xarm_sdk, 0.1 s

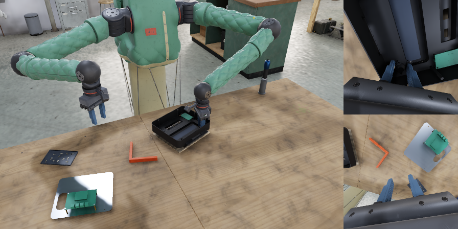R 732 -483 272, 0 0 -100, 58 -81 0, 40. L 691 20 46, 0 0 -100, -99 17 0, 32. Camera 1693 -548 913, -76 31 -57, 39 92 -2
right.set_servo_cartesian([731.5, -482.5, 271.8, -179.8, -0.1, 35.5])
right.set_gripper_position(310)
left.set_servo_cartesian([690.9, 19.5, 45.7, -180.0, 0.0, -99.7])
left.set_gripper_position(245)

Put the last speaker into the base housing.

right.set_servo_cartesian([731.6, -482.5, 271.8, -179.8, -0.1, 35.5])
left.set_servo_cartesian([692.0, 19.7, 45.2, -179.8, 0.0, -99.7])
left.set_gripper_position(322)
